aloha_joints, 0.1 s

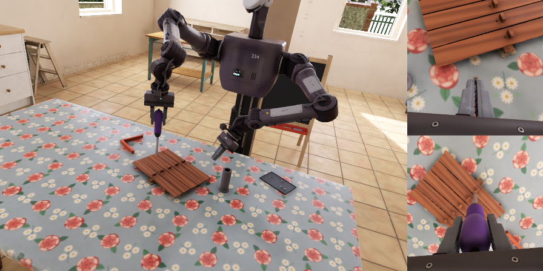R joints 120 22 -133 72 -69 35 -72, 598 -215 291, 0 0 -100, 47 -88 0, 35. L joints 70 36 -113 117 -22 -42 -84, 391 -18 76, 41 -42 -81, -72 -69 0, 2. Torso joints 764. Base. Camera 1495 277 781, -84 -28 -46, -37 92 12
[1.221, 0.629, -1.974, 2.044, -0.391, -0.737, -1.472, 0.01, 2.095, 0.388, -2.319, 1.264, -1.206, 0.608, -1.251, 0.31, 0.764, 0.000, 0.000, 0.000]

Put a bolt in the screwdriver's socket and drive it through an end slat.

[1.188, 0.552, -2.060, 1.941, 0.001, -0.734, -1.688, 0.00, 2.094, 0.388, -2.319, 1.264, -1.205, 0.607, -1.251, 0.00, 0.765, 0.000, 0.000, 0.001]
